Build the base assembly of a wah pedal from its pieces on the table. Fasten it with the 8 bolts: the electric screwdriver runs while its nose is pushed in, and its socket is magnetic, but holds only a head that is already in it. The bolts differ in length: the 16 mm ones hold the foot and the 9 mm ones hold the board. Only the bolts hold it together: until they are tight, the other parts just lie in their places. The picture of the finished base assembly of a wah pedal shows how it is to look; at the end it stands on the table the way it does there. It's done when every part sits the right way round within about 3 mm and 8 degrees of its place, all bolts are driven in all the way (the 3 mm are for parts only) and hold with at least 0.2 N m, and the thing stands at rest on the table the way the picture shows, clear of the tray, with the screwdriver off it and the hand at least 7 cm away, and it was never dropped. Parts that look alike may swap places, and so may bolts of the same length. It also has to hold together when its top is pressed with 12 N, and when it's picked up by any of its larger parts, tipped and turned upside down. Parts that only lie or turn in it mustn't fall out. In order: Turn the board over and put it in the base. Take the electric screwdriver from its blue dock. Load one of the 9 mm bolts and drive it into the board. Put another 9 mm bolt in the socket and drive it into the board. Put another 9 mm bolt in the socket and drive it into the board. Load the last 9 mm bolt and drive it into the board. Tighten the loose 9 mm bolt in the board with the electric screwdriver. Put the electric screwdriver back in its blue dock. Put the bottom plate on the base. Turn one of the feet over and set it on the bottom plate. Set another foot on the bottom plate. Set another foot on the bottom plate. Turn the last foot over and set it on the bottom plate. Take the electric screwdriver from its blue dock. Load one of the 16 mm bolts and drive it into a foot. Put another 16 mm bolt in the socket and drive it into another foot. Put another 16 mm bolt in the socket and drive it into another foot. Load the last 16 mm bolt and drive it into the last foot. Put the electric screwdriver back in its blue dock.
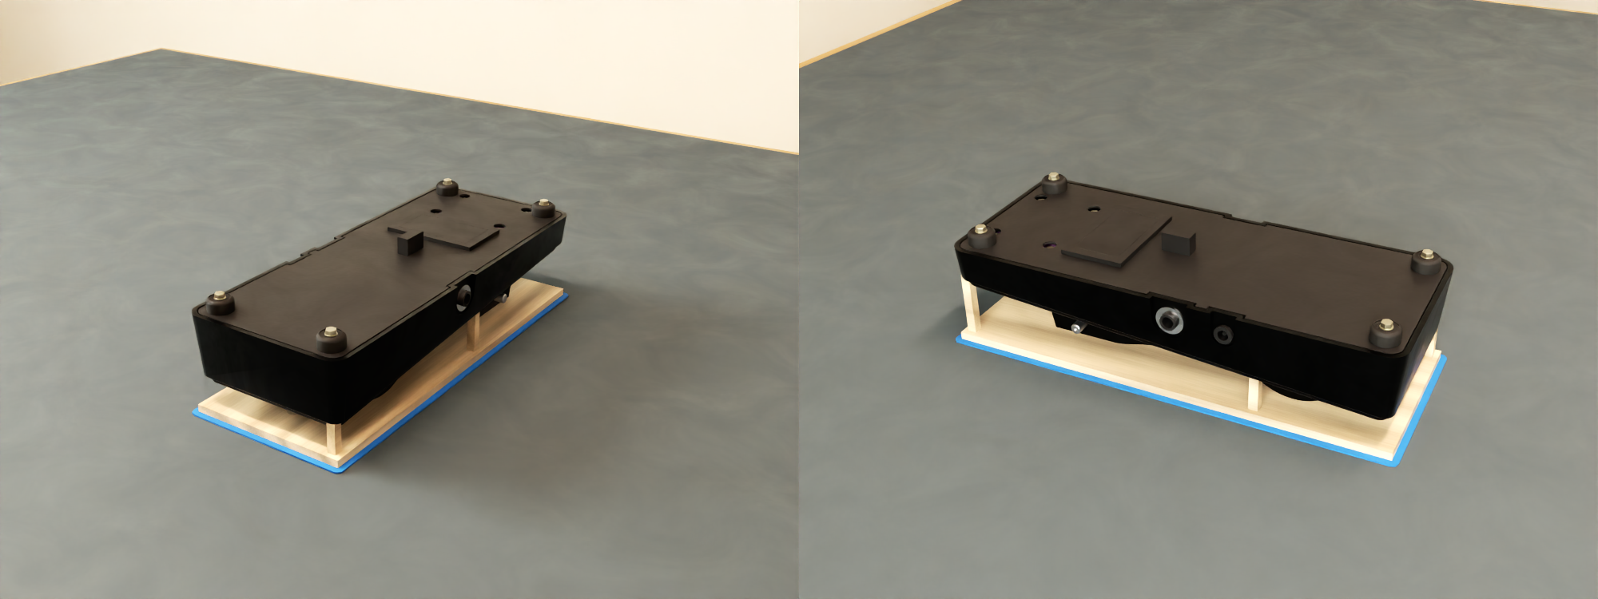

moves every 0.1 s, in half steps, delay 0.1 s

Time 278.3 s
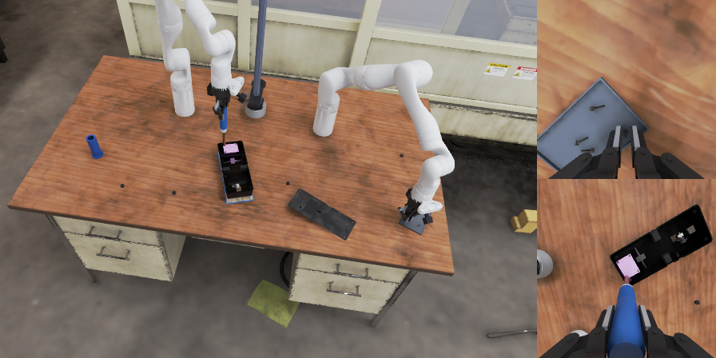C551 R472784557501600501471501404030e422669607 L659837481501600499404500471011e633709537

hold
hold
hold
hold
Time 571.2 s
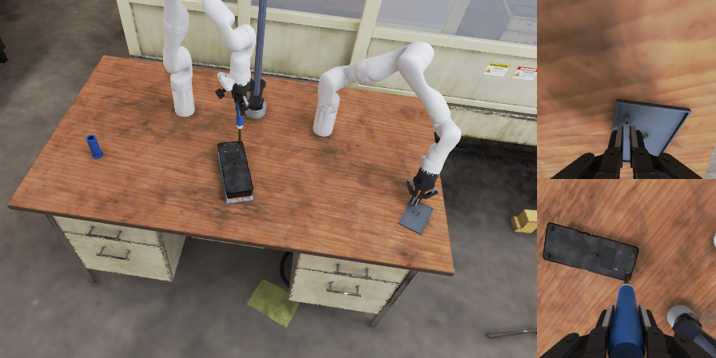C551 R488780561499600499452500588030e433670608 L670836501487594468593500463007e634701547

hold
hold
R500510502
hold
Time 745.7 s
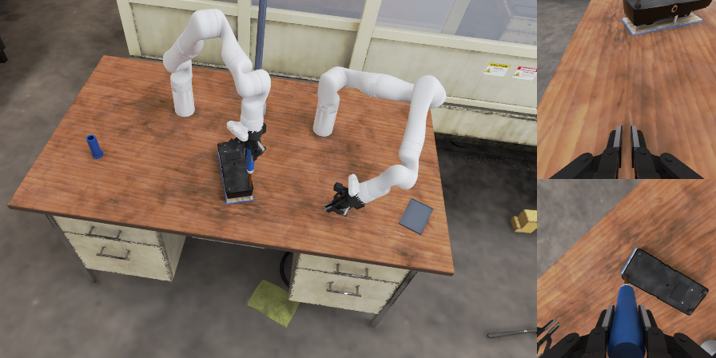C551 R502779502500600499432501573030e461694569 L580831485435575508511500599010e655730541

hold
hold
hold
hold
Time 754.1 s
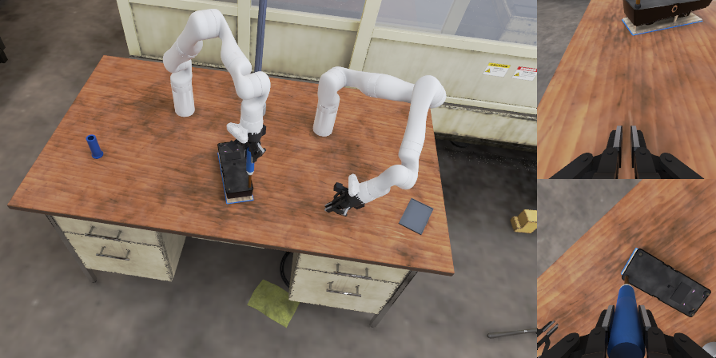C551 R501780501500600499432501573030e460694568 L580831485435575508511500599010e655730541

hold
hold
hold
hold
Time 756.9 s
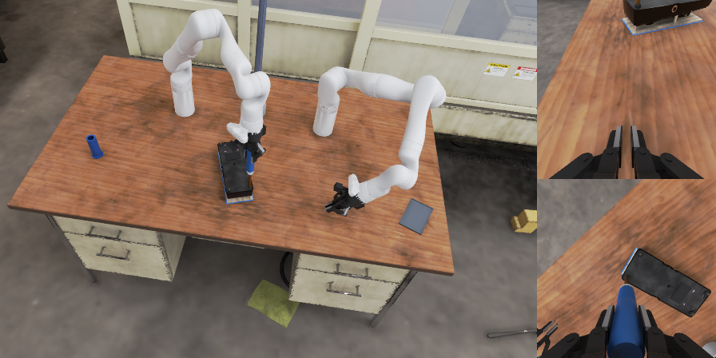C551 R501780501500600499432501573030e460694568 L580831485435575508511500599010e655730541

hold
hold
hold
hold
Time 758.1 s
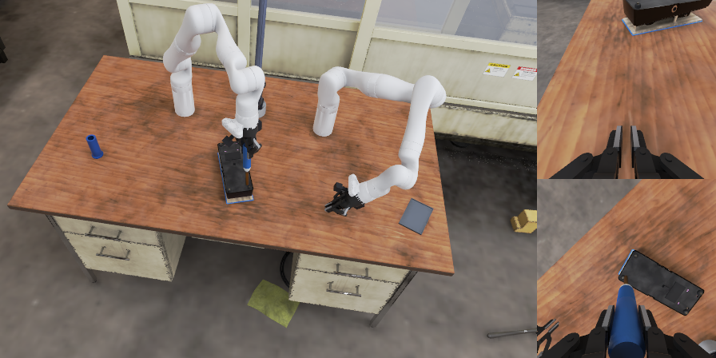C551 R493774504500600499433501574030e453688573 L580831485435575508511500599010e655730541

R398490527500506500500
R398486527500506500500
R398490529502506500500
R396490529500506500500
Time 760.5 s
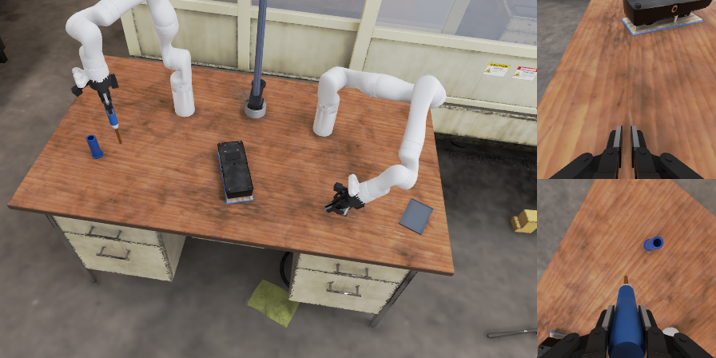C551 R364766540500600500455500589030e411671599 L580831485435575508511500599010e655730541

R402494527500506502500
R404496525500506502500
R418500524
R434504519500504500500
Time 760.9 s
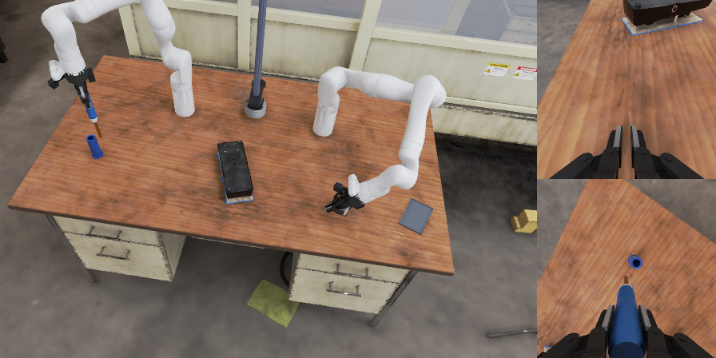C551 R344765546499600500459500591030e404673593 L580831485435575508511500599010e655730541

R457510513
R475514506
R492512499
R498504500
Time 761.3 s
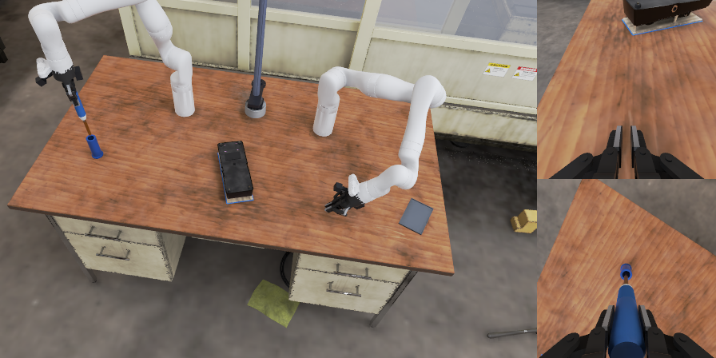C551 R336768548500600500460500592030e400675591 L580831485435575508511500599010e655730541

hold
hold
hold
hold
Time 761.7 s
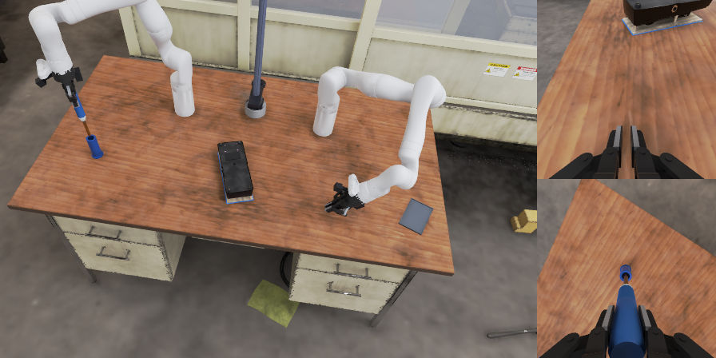C551 R336768548499600500460499592030e401675591 L580831485435575508511500599010e655730541

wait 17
R500502500
R502512498
R504522498
R504526500
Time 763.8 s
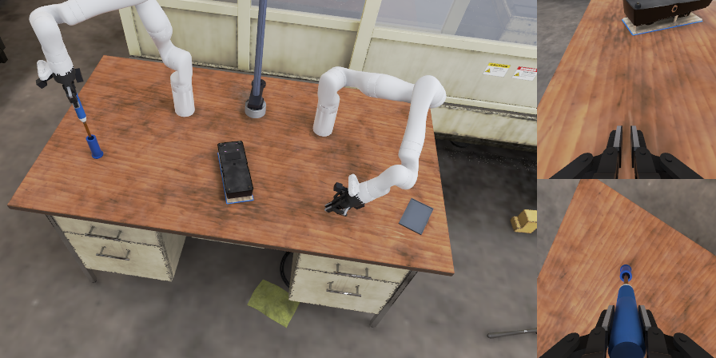C551 R336771548500600500460499592030e400675590 L580831485435575508511500599010e655730541

R500528502
R498536500
R498546500
R498554500
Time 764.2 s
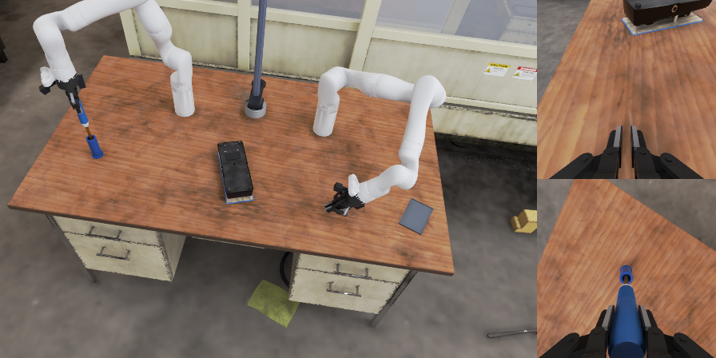C551 R336777548500600500460500592030e400676589 L580831485435575508511500599010e655730541

R498556502
R500554502
R500548502
R500542500
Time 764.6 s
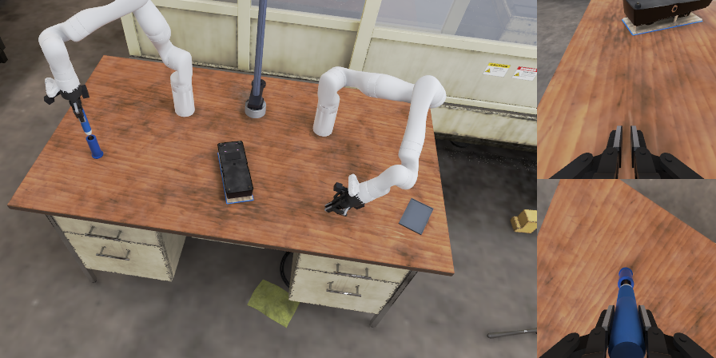C551 R336789548500600500460499592030e398677586 L580831485435575508511500599010e655730541

R500532500
R500522498
R502516500
hold
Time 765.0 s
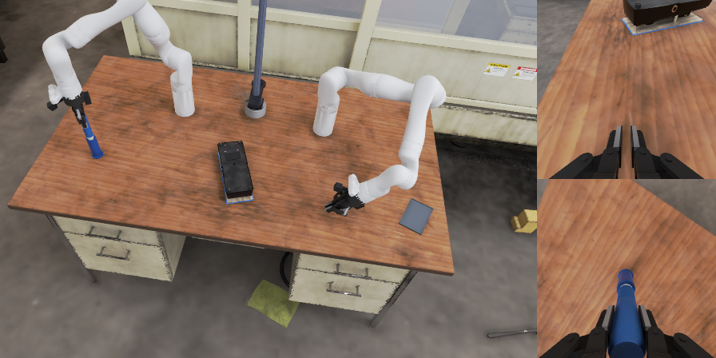C551 R336796548499600500460499592030e396679583 L580831485435575508511500599010e655730541

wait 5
R500500500500500500520
hold
hold
hold
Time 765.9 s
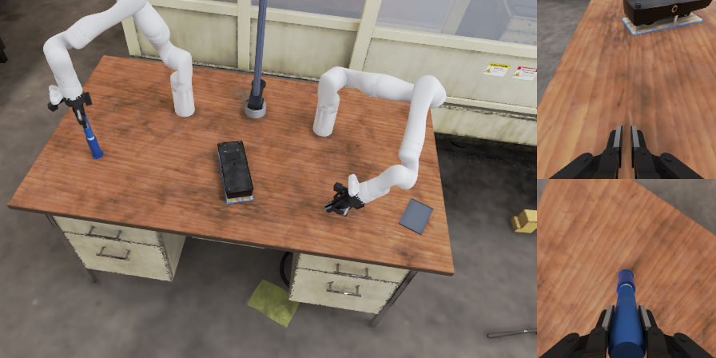C551 R336796548499600500460499592037e396679583 L580831485435575508511500599010e655730541

hold
hold
hold
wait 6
R500494500
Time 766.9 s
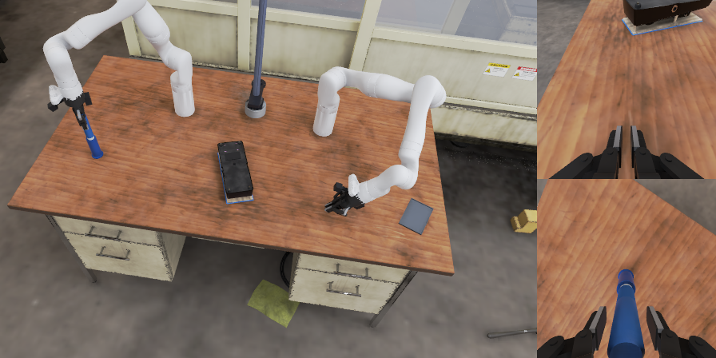C551 R336796548499600500460499592050e396679583 L580831485435575508511500599010e655730541

R500480500
R500462498e515492509
R502446498
R504438500500500500500
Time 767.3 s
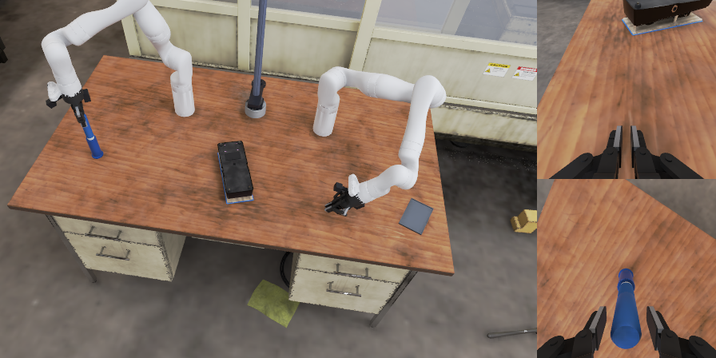C551 R337789548499600500460500592050e398678585 L580831485435575508511500599010e655730541

R502436500
R502444500
R500450500
R498460500
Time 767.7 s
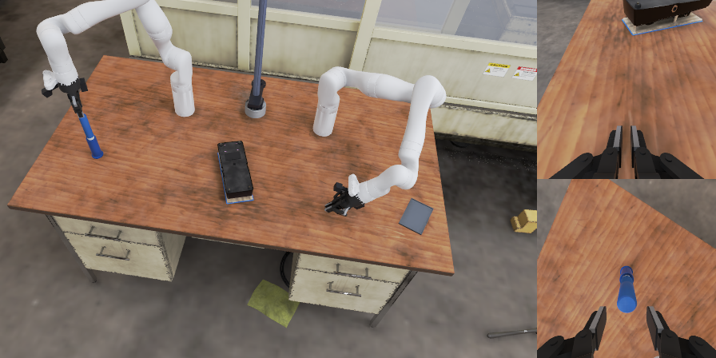C551 R337777548499600500460500592050e401675589 L580831485435575508511500599010e655730541

R498472500
R500484500
R500492500
R500498500
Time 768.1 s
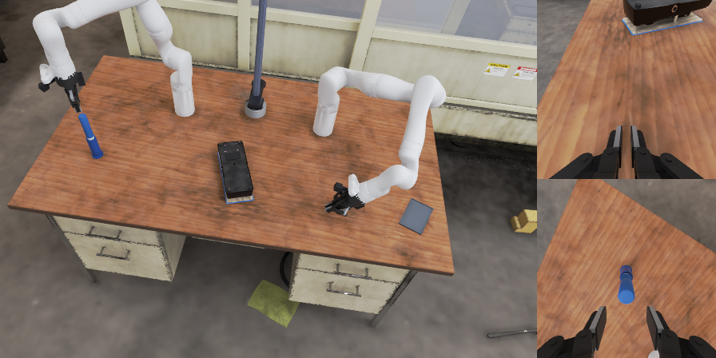C551 R337773548499600500460500592050e401675590 L580831485435575508511500599010e655730541

hold
hold
hold
hold
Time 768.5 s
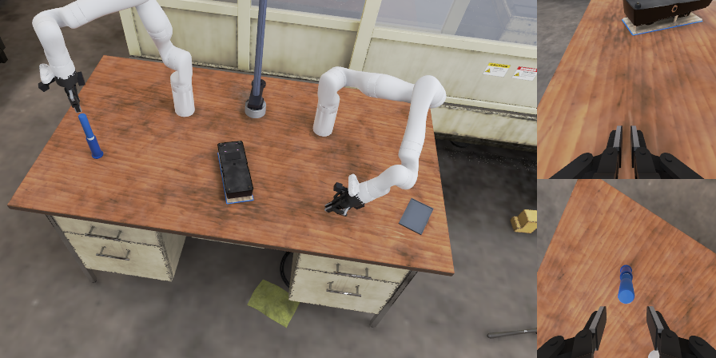C551 R337773548499600500460500592050e401675590 L580831485435575508511500599010e655730541

hold
hold
hold
hold
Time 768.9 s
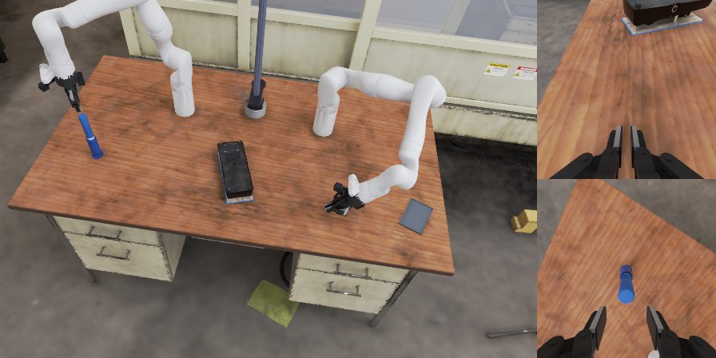C551 R337773548499600500460499592050e401675590 L580831485435575508511500599010e655730541

done
